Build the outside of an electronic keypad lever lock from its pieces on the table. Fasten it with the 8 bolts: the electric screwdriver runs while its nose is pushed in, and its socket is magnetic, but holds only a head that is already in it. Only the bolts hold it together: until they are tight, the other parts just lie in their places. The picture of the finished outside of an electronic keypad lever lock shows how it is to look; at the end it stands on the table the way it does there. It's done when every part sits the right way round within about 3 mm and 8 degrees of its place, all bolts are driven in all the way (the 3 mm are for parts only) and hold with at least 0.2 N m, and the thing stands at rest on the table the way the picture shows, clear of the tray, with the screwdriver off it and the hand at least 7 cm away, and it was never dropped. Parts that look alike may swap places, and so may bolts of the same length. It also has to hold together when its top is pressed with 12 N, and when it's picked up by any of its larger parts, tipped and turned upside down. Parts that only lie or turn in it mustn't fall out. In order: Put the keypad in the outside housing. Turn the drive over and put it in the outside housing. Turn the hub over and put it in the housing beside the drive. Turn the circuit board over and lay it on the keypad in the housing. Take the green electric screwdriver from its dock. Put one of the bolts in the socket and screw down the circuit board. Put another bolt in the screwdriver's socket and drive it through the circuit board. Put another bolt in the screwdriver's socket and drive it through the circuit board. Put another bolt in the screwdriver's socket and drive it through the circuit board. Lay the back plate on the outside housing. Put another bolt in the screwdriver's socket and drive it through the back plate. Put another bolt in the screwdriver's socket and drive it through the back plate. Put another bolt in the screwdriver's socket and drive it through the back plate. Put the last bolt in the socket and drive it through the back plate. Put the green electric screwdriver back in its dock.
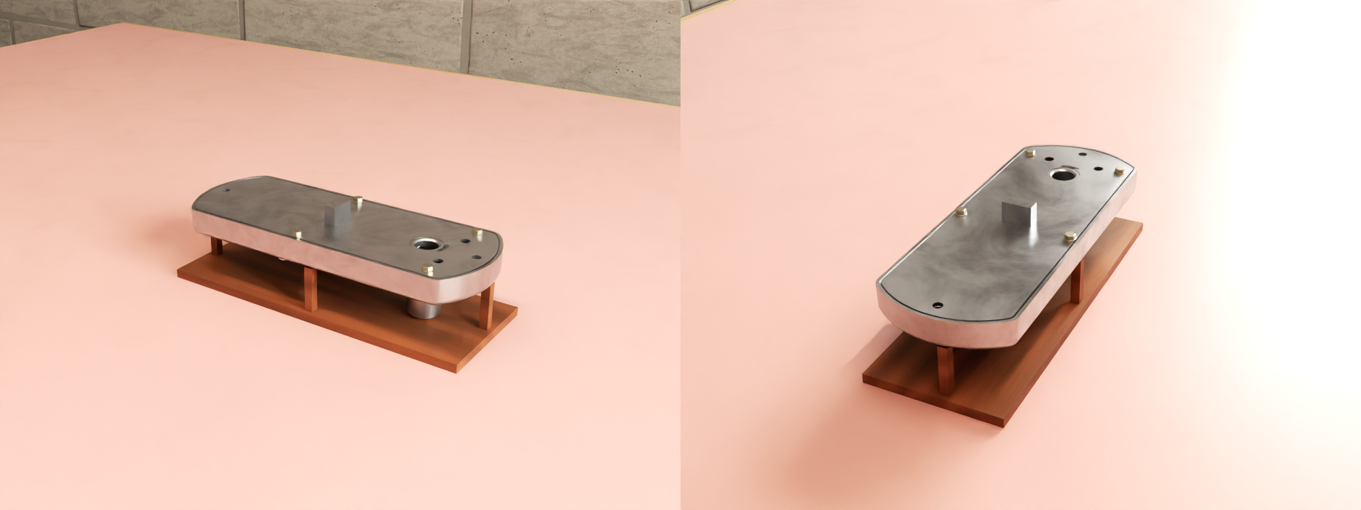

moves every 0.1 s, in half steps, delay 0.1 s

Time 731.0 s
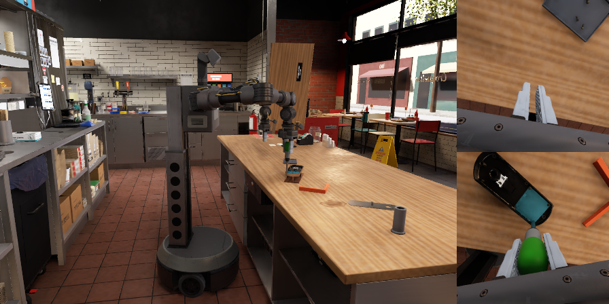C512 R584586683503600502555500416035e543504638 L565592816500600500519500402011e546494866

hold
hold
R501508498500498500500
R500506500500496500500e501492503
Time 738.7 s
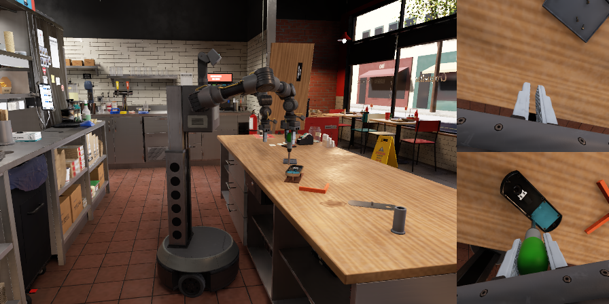C512 R589575696502600501559500419035e546487653 L565592816500600500519500402011e546494866

R501504503
R500504500
hold
hold
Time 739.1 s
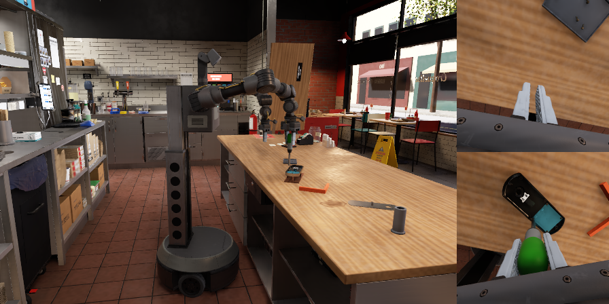C512 R589577698502600502559500419035e547488655 L565592816500600500519500402011e546494866

hold
hold
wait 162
R499500502
R499506502
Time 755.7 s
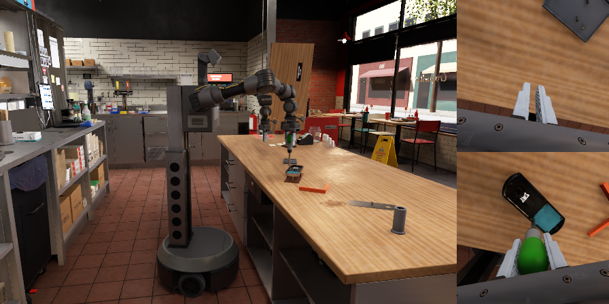C512 R589577698502600502559500419035e547489655 L565592816500600500519500402011e546494866

R498514499
R499520497
R499522497
R499522502
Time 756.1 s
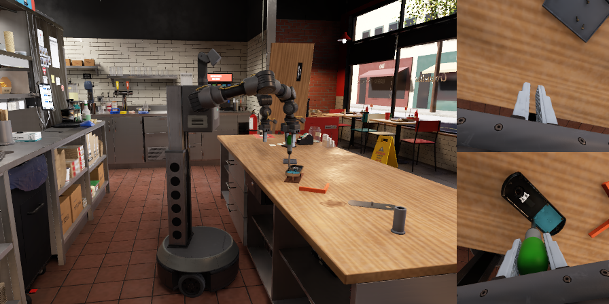C512 R589580698502600502559500419035e547490655 L565592816500600500519500402011e546494866

R499518502e503504506
R499510502498498499500
R499502502
R496500500499500497500
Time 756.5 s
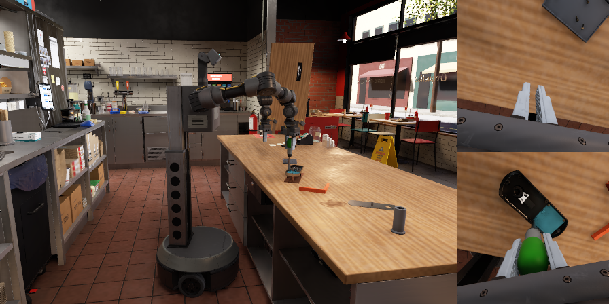C512 R589584698502600501559500419035e548492655 L565592816500600500519500402011e546494866

R495500497502502496500
R497500496
R499500497504500502500
R503500499
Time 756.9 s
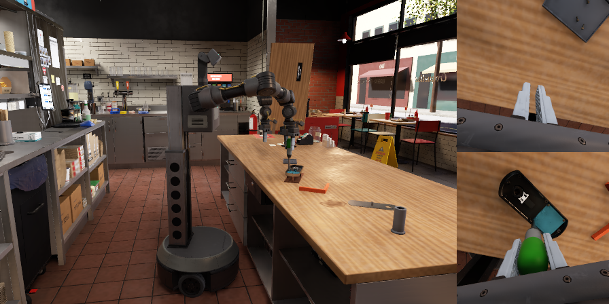C512 R589584698504600502559499419035e548492654 L565592816500600500519500402011e546494866

hold
R501500503
R499502502
R500502500498500499500
